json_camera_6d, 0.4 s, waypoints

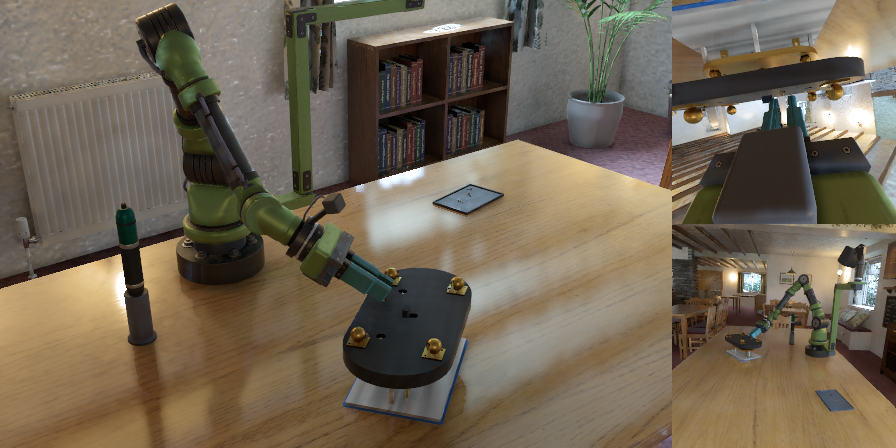R 69 97 1207, 84 53 5, 21 -41 89, 13. Camera 718, -2 -91 -42
{"arm": {"position": [0.069, 0.097, 1.207], "rotation": [-0.494, 0.739, 0.459, 0.209, -0.411, 0.887], "gripper": 0.013}}

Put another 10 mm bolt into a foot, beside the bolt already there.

{"arm": {"position": [0.068, 0.090, 1.204], "rotation": [-0.290, 0.879, 0.379, -0.058, -0.412, 0.910], "gripper": 0.030}}
